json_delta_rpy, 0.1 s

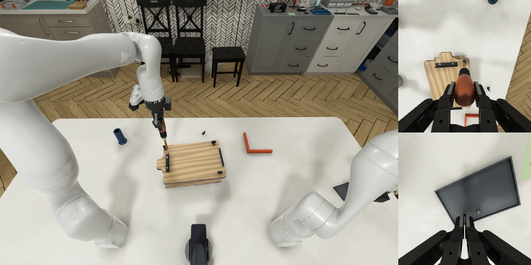R 191 -684 805, 0 0 -100, -13 -99 0, 2. L 415 152 1036, 1 0 -100, 100 5 1, 34. Camera -84 -1 1581, 63 -1 -77, -1 -100 0

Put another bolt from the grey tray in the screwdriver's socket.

{"right": {"grip": 0.00}, "left": {"grip": 0.00}}
